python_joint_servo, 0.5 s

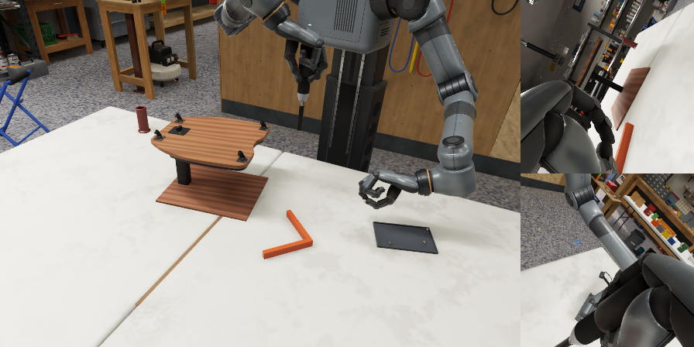R joints 71 12 -40 80 97 -92 -51, 484 160 1140, -5 8 -100, -60 80 9, 14, tips 6 32 121, 25 65 124, 6 59 123, -14 43 57. L joints -11 36 14 90 106 -78 -113, 446 352 844, 48 -38 -79, -6 89 -46, 0, tips 17 -40 107, 24 -52 109, 6 -44 66, -13 -42 59. Torso joints 740. Base. Camera 1197 638 1406, -64 -55 -54, -66 75 2
right.servo_j([1.236, 0.209, -0.695, 1.397, 1.695, -1.605, -0.898])
right.gripper.move(0.014)
right.move_thumb(0.006, 0.032, 0.121)
right.move_index(0.025, 0.065, 0.124)
right.move_middle(0.006, 0.059, 0.123)
right.move_ring(-0.014, 0.043, 0.057)
left.servo_j([-0.187, 0.621, 0.243, 1.565, 1.851, -1.358, -1.977])
left.gripper.move(0.000)
left.move_thumb(0.017, -0.040, 0.107)
left.move_index(0.024, -0.052, 0.109)
left.move_middle(0.006, -0.044, 0.066)
left.move_ring(-0.013, -0.042, 0.059)
torso.move(0.740)
base.move(0.000, 0.000, 0.000)

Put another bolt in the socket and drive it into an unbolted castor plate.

right.servo_j([1.237, 0.210, -0.694, 1.399, 1.696, -1.606, -0.895])
right.gripper.move(0.000)
right.move_thumb(0.016, 0.063, 0.108)
right.move_index(0.024, 0.048, 0.118)
right.move_middle(0.006, 0.048, 0.117)
right.move_ring(-0.013, 0.042, 0.057)
left.servo_j([-0.163, 0.526, 0.250, 1.634, 2.019, -1.477, -2.157])
left.move_thumb(0.019, -0.043, 0.106)
left.move_index(0.024, -0.048, 0.107)
